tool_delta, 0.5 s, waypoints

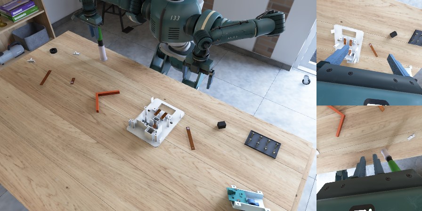R -338 762 1178, 0 100 0, -82 0 57, 21. L 170 761 826, 0 100 0, 82 0 -57, 110. Base. Camera 1027, 0 75 66, 100 0 0

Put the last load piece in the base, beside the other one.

R502501503500500500507 L500500500
